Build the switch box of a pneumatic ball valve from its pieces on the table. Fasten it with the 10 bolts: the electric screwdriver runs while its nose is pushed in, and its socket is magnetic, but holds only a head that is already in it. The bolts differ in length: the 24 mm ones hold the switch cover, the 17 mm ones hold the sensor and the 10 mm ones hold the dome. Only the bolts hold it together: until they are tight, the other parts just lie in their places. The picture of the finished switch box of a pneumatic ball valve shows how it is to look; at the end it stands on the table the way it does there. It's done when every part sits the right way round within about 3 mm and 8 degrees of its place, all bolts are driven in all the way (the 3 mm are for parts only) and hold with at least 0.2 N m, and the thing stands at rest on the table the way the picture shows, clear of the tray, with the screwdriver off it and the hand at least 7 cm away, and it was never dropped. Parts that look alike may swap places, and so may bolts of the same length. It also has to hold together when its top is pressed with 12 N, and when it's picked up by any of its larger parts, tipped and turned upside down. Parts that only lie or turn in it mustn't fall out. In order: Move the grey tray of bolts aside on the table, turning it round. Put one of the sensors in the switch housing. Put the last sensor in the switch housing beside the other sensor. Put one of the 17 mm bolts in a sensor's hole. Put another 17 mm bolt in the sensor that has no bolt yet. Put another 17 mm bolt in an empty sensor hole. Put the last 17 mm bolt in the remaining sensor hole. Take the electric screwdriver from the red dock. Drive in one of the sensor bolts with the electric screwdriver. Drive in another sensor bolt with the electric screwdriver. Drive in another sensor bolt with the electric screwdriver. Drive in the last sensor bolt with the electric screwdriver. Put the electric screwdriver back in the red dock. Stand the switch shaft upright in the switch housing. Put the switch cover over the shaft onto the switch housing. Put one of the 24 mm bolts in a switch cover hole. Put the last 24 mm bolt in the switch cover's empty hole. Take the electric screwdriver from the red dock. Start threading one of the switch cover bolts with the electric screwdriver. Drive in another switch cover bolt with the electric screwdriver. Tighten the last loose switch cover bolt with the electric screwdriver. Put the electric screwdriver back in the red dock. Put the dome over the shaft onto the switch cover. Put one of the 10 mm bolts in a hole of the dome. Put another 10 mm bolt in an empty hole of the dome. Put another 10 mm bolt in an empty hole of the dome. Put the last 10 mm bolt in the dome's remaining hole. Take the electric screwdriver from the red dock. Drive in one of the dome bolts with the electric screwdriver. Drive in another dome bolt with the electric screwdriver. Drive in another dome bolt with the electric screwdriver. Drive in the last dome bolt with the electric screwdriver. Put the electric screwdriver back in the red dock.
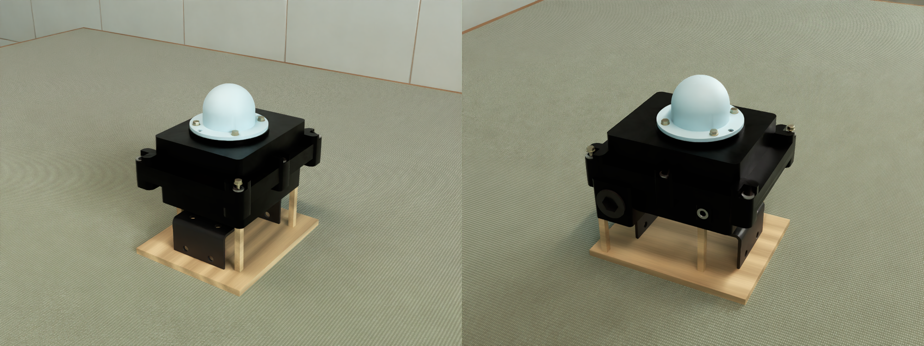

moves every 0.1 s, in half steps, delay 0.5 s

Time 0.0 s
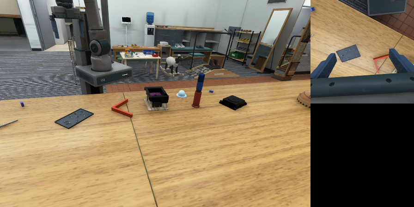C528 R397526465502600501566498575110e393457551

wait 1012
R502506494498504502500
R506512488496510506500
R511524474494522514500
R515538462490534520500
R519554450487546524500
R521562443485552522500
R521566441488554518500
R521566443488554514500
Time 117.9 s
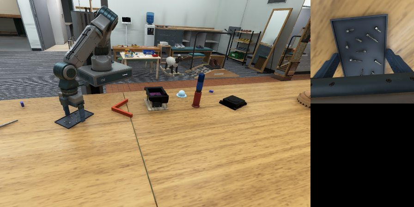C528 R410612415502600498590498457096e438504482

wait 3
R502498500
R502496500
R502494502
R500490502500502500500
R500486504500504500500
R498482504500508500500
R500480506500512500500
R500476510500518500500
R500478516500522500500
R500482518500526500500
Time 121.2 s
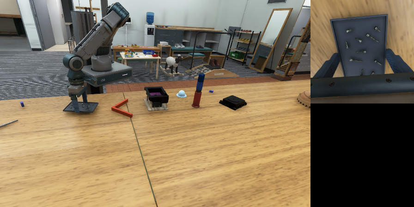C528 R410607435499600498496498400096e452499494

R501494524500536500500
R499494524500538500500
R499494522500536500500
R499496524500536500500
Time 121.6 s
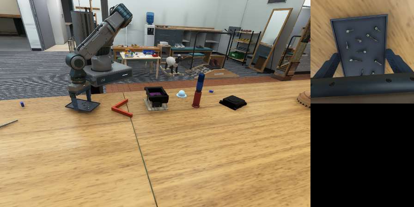C528 R410607440498600499470498405096e456500497

R499496524500536500500
R501498522500534500500
R502498518500530500500
R500500518500526500500
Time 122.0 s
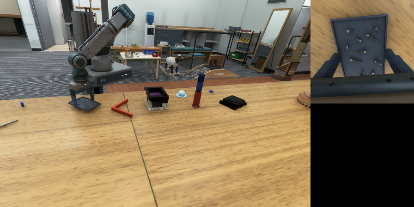C528 R410607444498600499446498416096e458500499

R500502516500522500500
R500502512500518500500
R502500508500512500500
R502500504500508500500e508510500
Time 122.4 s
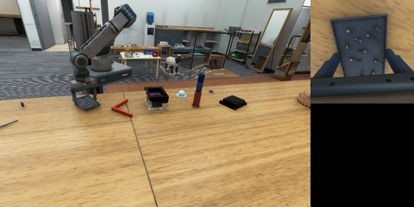C528 R410608449498600500427498432096e460500501

R500500502
R500500502500502500500
hold
hold
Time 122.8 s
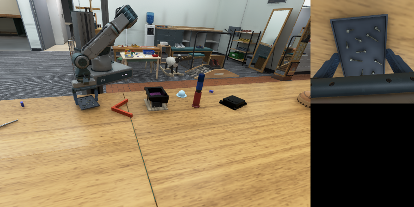C528 R410609451498600500418498442096e461500502

hold
hold
hold
hold
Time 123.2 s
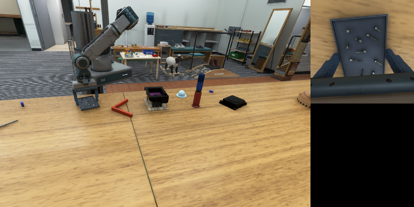C528 R410610451498600500417498444096e462502502

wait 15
R500496500
R500498500
R500500500
hold
R500498502
R500498502
R500500502
R500498500
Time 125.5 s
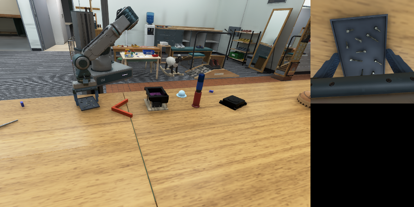C528 R410611451498600500417498444096e462502501

R500494500
hold
hold
hold
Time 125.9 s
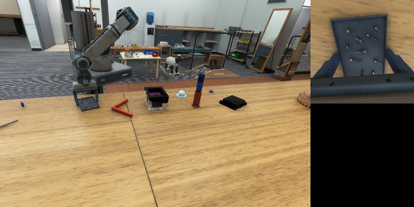C528 R410612452498600500417498444096e462503501

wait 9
R500500500500500500514
R500500500500500500512
R500500502
hold
hold
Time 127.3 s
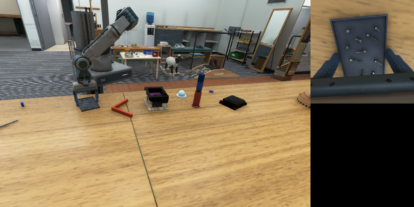C528 R410612451498600500417498444097e462503501

hold
hold
hold
hold
hold
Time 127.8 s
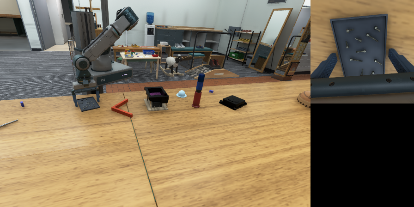C528 R410612452498600500417498444108e462503501

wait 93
R500498500
R500494500
R500488500
R500478500
R500470500
R502464500
R500466500
R500472498
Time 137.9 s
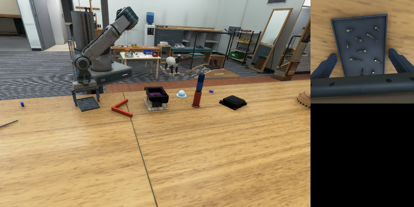C528 R410610452498600500417498444108e462502502

R498482500
hold
R500498500
hold
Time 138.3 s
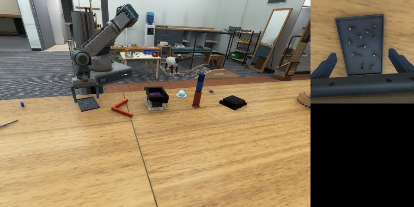C528 R410604452498600500417498444108e462498505

hold
hold
hold
hold
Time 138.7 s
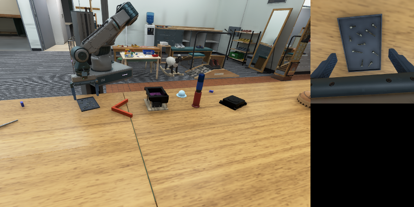C528 R410601451498600500417498444108e462497506

hold
R502500500 B499500503
R506500502 B498500509
R514500504500496500500 B497500518
R524500505500494500500 B496500526
R530500507500492500500 B494500534
R530500509500492500500 B492500540
R528500509500492500500 B491500547
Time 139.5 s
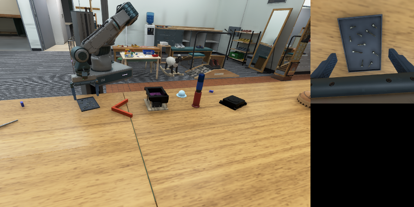C528 R411602452498600500418498443108e462497507

R526500509500494500500 B490500553
R524500509500494500500 B489499560
R522498513500494500500 B488499565
R522498513500494500500e510502520 B487499570
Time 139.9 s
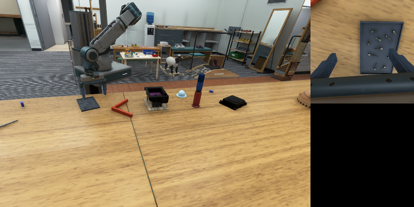C528 R426602458498600500428498431108e467496518

R520500512500494500500 B486499574
R516500510 B485499579
R514500512500496500500 B484499583
R512500510500496500500 B483499586
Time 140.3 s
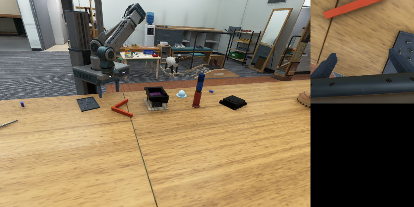C528 R445601471498600499444498417108e471495538

R510500510500496500500 B483499589
R508500510500496500500 B483498591
R506500508 B483498592
R504500506 B483498591
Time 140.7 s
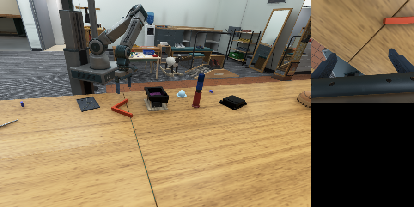C528 R461601489498600499464498407108e471496563

B483498590
R500500498 B483498589
R498500496 B483498587
R498500492 B484498584
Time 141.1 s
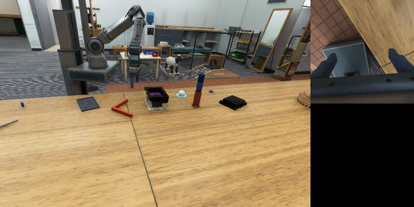C528 R475602519498600498494498400108e463495589

R498500490500502498500 B485498581
R498500490 B485499578
R498500488500504500500 B486499573
R498500484 B487499569
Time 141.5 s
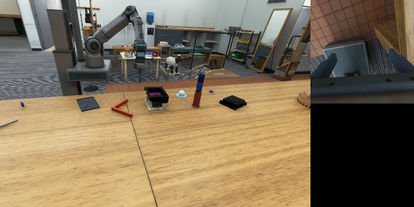C528 R478602545499600498519498402108e450495610

R500500482500504500500 B488499565
R500500482500504500500 B489499559
R501500478500506500500 B490499552
R503500476500506500500 B491499545
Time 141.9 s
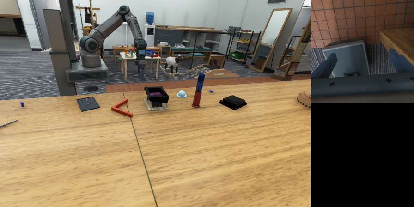C528 R477602563500600498536498407108e435495624

R503500474500506500500 B493499538
R501500474500506500500 B494499531
R503500474500506500500 B496499524
R503500472500508500500 B497499517
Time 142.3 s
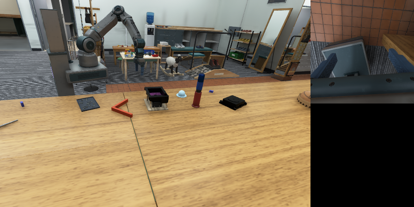C528 R473602577500600497549498413108e423496632

R505500470500508500500 B498499510
R505500470500508500500 B496499500
R503500464500508500500e520508488 B488500486
R503500454500512500500 B475500468
